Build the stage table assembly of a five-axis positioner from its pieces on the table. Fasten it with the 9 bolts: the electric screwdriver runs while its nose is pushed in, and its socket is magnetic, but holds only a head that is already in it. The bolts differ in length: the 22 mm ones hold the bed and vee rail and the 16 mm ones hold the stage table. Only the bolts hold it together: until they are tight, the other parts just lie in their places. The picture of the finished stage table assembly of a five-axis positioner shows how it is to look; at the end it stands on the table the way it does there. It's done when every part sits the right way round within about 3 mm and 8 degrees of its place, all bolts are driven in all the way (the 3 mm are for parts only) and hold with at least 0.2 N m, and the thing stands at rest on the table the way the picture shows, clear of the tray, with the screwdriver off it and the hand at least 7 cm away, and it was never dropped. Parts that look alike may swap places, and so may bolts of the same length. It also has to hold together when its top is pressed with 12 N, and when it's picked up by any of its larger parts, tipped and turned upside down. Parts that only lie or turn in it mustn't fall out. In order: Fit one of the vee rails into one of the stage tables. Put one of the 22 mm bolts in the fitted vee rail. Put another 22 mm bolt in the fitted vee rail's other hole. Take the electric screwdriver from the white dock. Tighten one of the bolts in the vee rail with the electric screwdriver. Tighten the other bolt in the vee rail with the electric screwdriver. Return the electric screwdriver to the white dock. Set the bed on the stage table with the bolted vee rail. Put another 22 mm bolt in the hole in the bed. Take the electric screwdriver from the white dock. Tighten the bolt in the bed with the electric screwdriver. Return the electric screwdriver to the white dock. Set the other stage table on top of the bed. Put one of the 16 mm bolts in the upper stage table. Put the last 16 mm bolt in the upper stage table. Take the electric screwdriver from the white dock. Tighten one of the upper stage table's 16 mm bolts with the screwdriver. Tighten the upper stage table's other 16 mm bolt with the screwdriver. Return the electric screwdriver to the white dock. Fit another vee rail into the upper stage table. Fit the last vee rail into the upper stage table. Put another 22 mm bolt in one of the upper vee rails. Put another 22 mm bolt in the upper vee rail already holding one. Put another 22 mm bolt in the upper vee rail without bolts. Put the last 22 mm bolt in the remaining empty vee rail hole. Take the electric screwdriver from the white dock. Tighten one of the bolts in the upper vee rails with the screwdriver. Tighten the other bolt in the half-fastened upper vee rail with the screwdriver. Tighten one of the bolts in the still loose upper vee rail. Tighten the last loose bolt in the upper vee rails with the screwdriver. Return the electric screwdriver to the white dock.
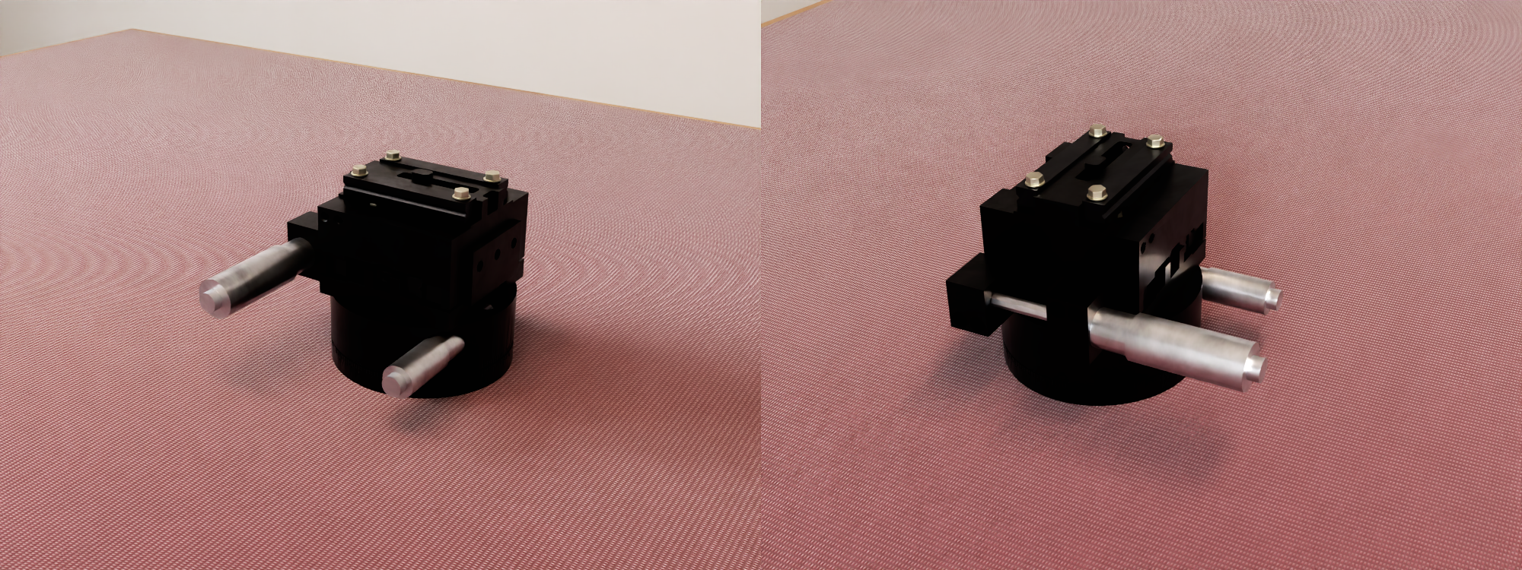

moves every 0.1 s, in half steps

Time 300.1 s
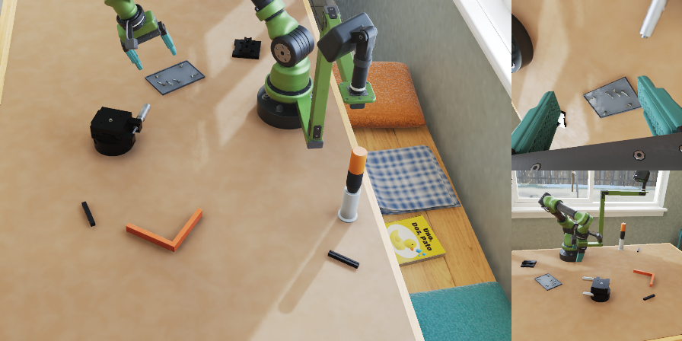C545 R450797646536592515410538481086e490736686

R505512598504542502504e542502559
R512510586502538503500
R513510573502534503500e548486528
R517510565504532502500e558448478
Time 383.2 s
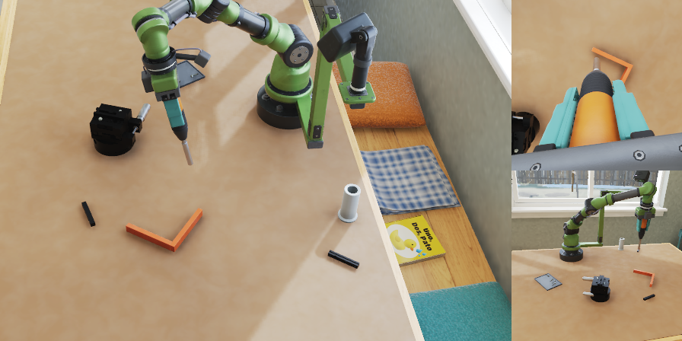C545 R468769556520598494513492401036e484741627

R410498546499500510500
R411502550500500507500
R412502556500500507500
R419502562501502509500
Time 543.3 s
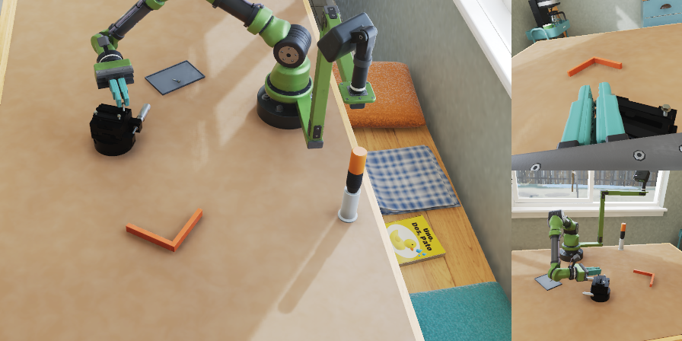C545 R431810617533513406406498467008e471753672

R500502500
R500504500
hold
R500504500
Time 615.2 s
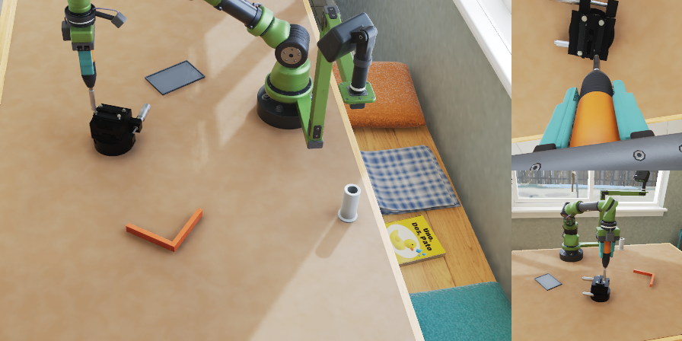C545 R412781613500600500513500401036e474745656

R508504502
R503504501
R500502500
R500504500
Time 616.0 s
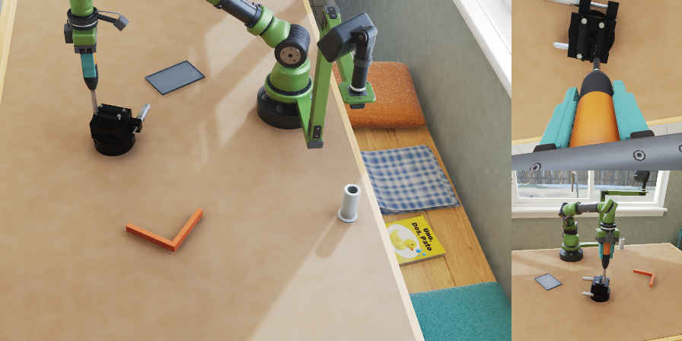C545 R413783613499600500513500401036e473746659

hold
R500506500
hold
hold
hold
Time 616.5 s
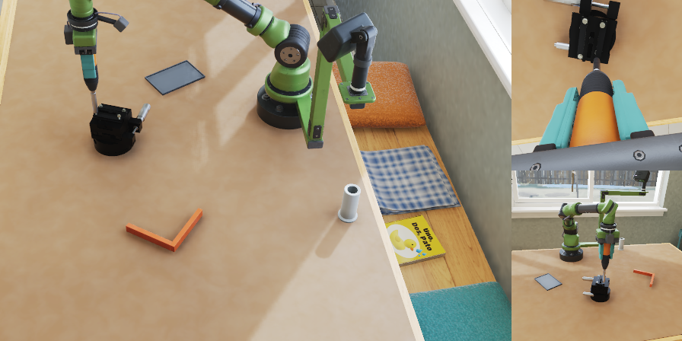C545 R413784614499600501513501401036e473746659

hold
R500504500
hold
R499506503
R499510503
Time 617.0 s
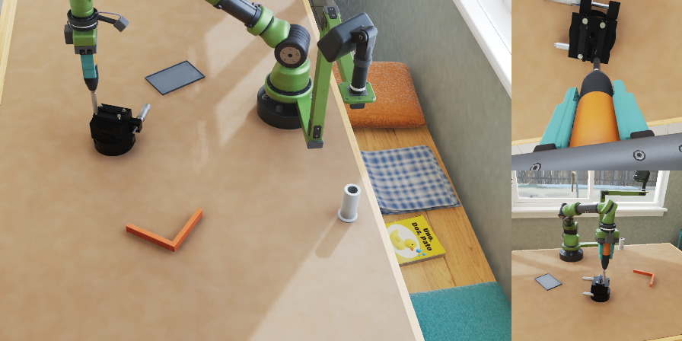C545 R413784614499600500513500401036e473746660

R498514501
hold
hold
hold
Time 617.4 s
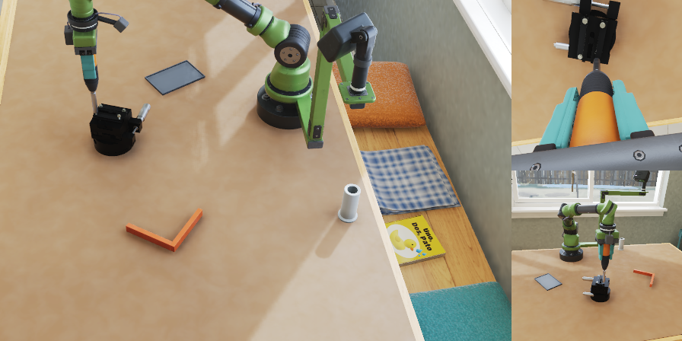C545 R413784614499600500513500401036e473746660

R500510500
hold
hold
hold
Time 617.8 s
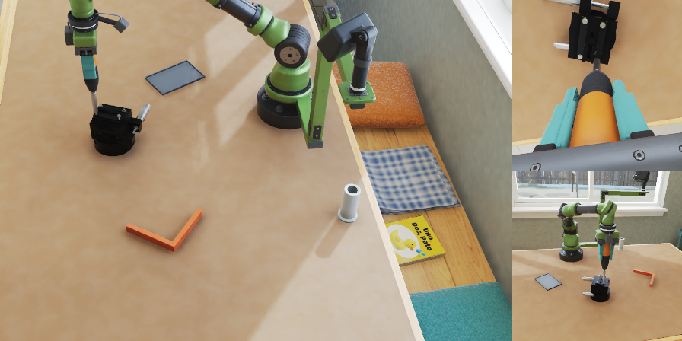C545 R413785614499600500513500401036e473746660

hold
R498510501
hold
hold
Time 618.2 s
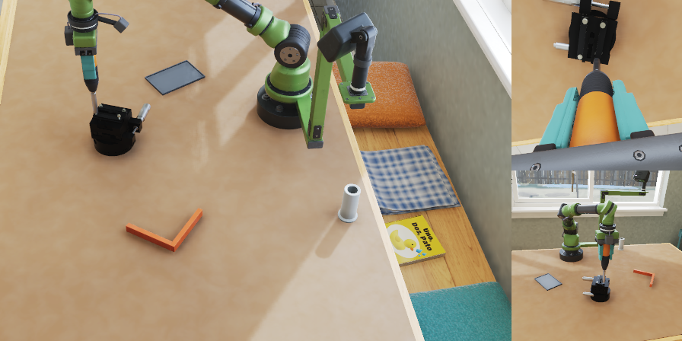C545 R413785614499600500513500401036e473747661

hold
hold
R500510500
hold
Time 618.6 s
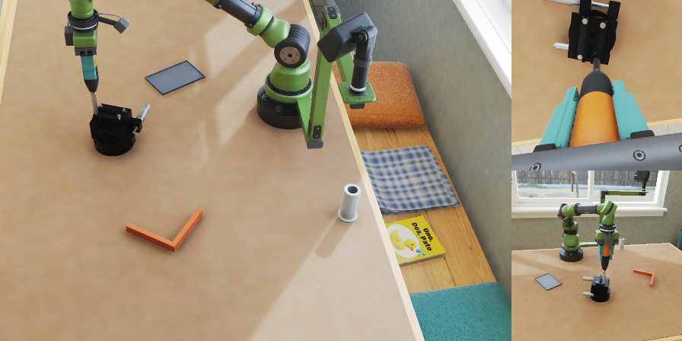C545 R413785614499600500513500401036e473747661

hold
R498510501
hold
hold
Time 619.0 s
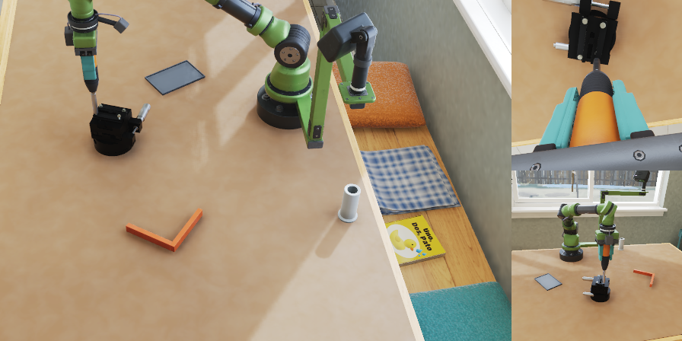C545 R413785614500600500513500401036e473747661

R500510500
hold
hold
hold
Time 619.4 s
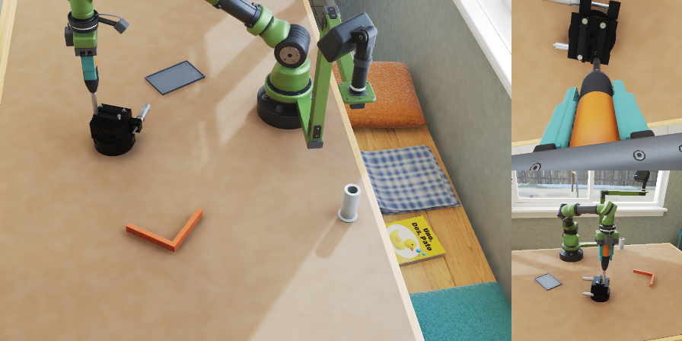C545 R413785614499600500513500401036e473747661

hold
R500510500
hold
hold
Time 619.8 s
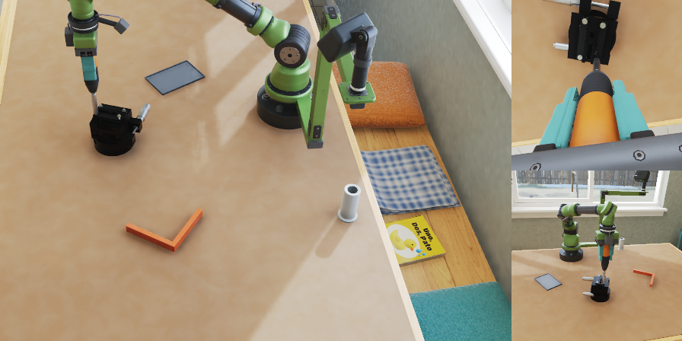C545 R413785614499600500513500401036e473747661

hold
R500510500
hold
hold
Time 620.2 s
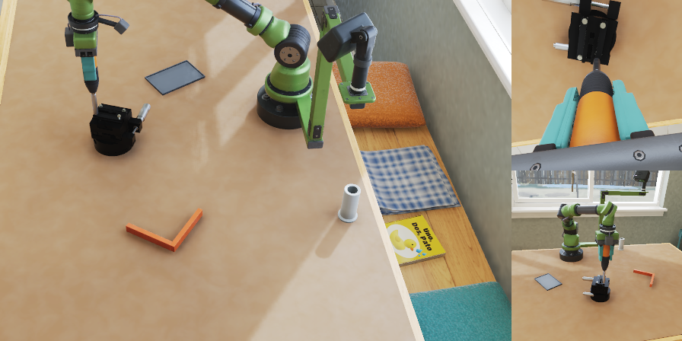C545 R413786614499600500513500401036e473747661

R500510500
hold
R500510500
hold
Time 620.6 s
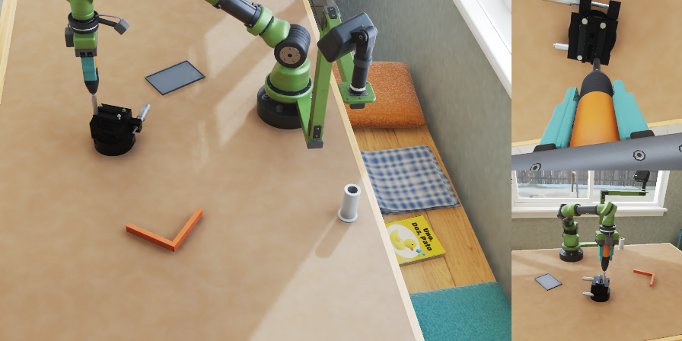C545 R413786614499600500513500401036e473747661

R500510500
hold
hold
R500510500
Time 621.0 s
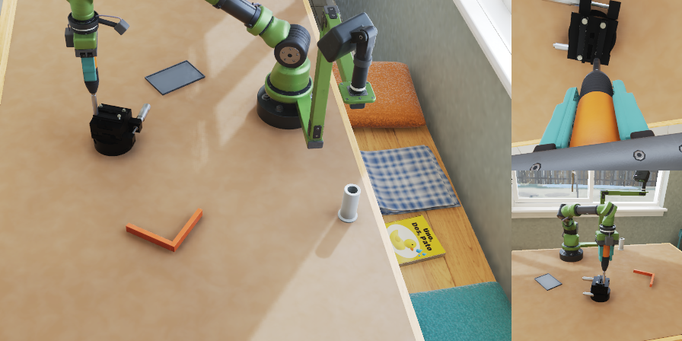C545 R413786614499600500513500401036e473747661

hold
hold
hold
hold
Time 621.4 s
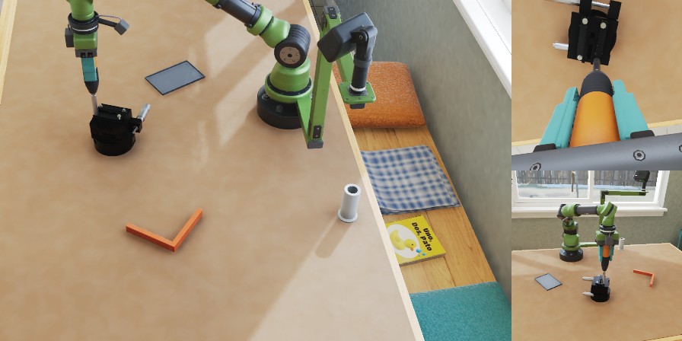C545 R413786614499600500513500401036e473747661

hold
hold
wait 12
R500504500
R500494500
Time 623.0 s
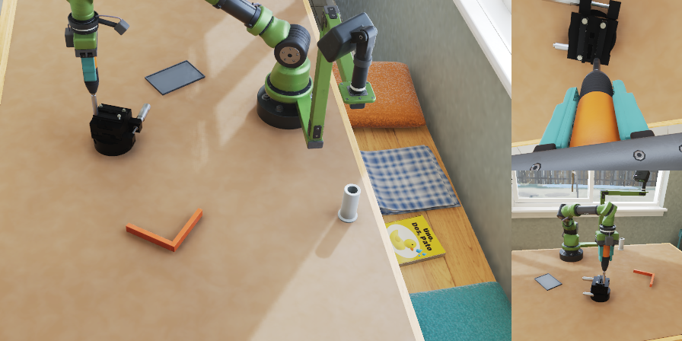C545 R413786614499600500513500401036e473747661

R504480499
R511468498
R529458493
R547466488
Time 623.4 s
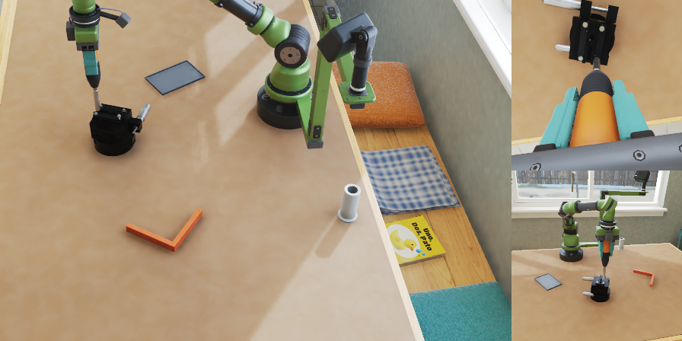C545 R415781614500600500513500401036e475744660

R553482486
R547498488
R530506492
R514510496499500498500e494508513
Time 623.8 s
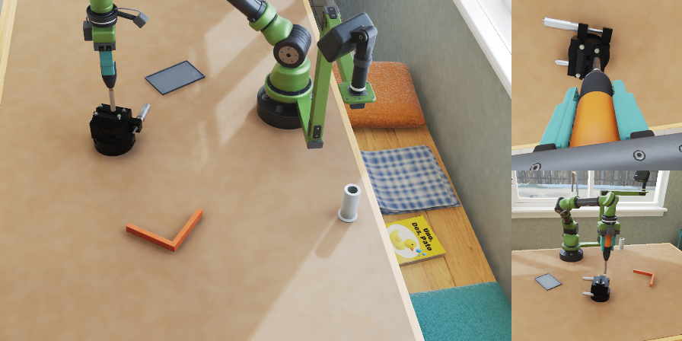C545 R425779611499600500513500401036e478740665

R503506498
hold
hold
R500498500
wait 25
R503500501
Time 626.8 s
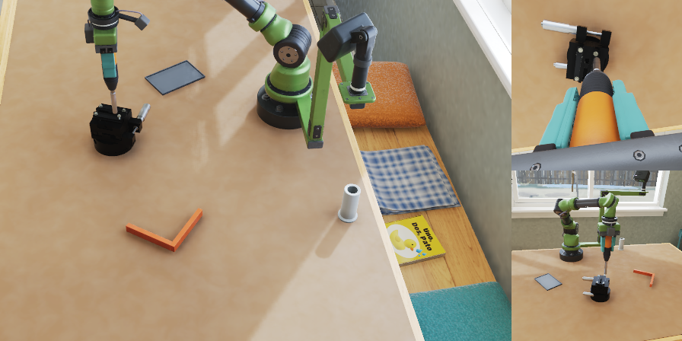C545 R426780610500600500513500401036e477741666

R506502501
R507504500
R508504502
R507504503
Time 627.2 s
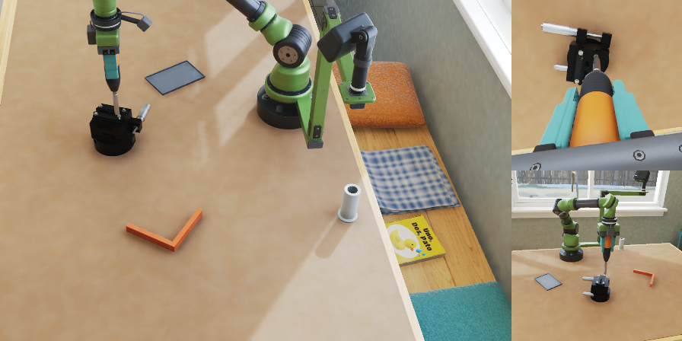C545 R427781610500600500513500401036e478741667

R506504501
hold
R500502500
R501504502
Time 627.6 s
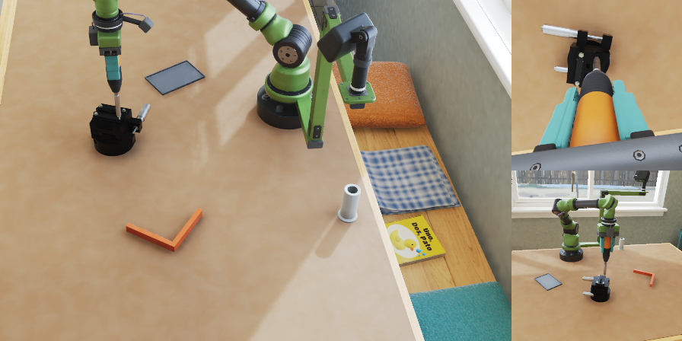C545 R428782611500600500513500401036e478742668

R501506502
R500506500
R499506498
R500506500
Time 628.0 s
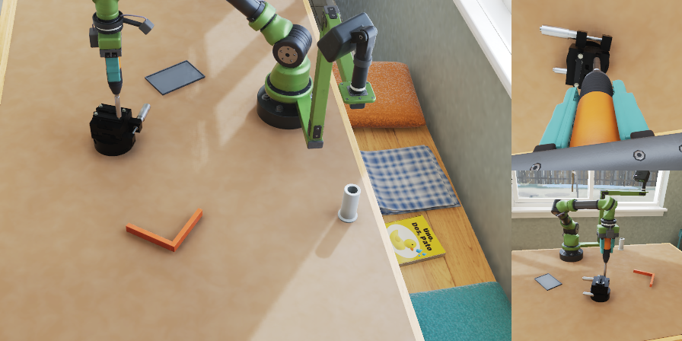C545 R428783610500600499513499401036e477742669

hold
hold
hold
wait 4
R500506500
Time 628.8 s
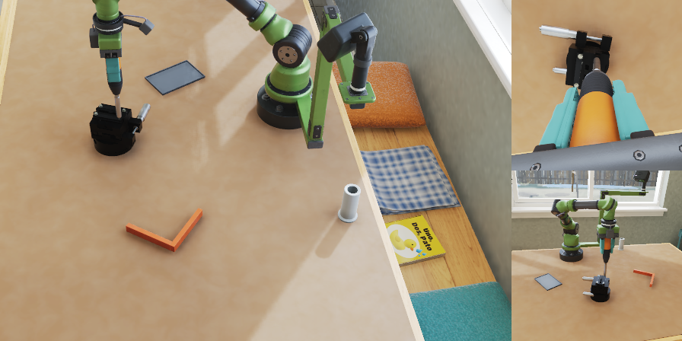C545 R428783610500600499513499401036e477742669

R499510498
R499512498
R500512500
hold
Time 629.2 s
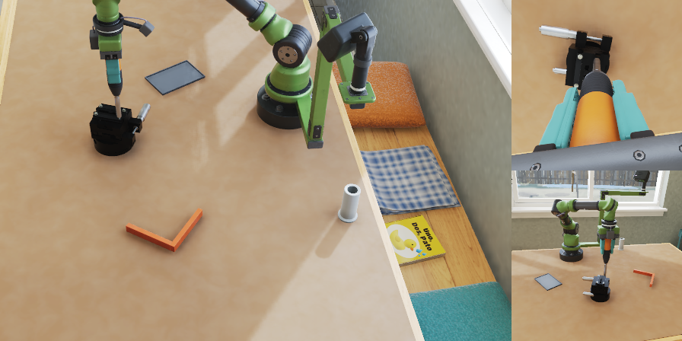C545 R428784610500600500513500401036e477742669

hold
hold
hold
R500510500
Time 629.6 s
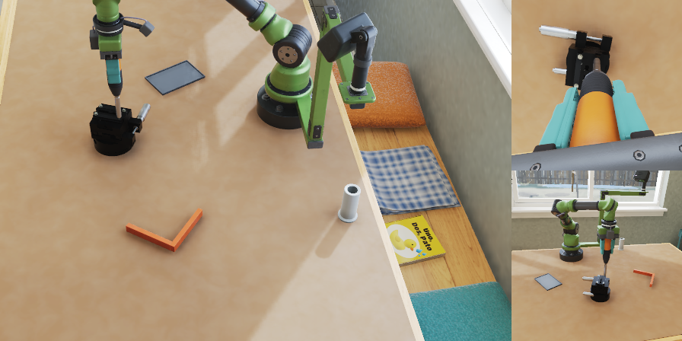C545 R428784610500600500513500401036e477743669

hold
hold
hold
hold
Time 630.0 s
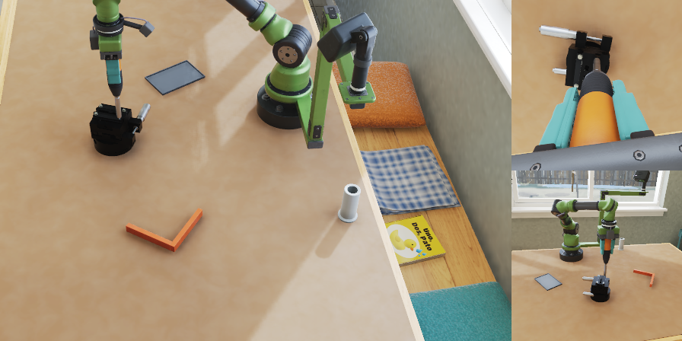C545 R428785610500600500513500401036e477743669

R500510500
hold
hold
hold
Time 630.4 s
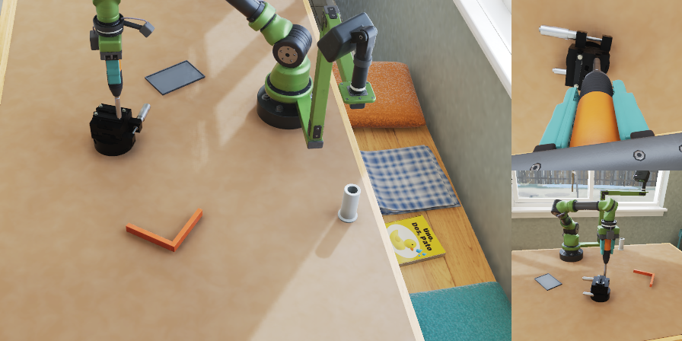C545 R428785610500600500513500401036e477743669

hold
hold
hold
R499510498
